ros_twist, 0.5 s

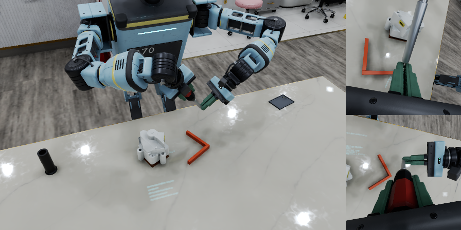R 508 0 326, -33 51 -79, -15 80 58, 33. L 453 98 193, -3 -72 -69, -95 -20 25, 3. Camera 1219 -309 910, -70 25 -67, 34 94 0

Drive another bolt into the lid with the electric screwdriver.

right_twist: {linear: {x: -0.004, y: -0.002, z: 0.000}, angular: {x: 0.00, y: 0.00, z: 0.00}}
right_gripper: {position: 0.020}
left_twist: {linear: {x: 0.000, y: 0.000, z: 0.000}, angular: {x: 0.00, y: 0.00, z: 0.00}}
left_gripper: {position: 0.000}
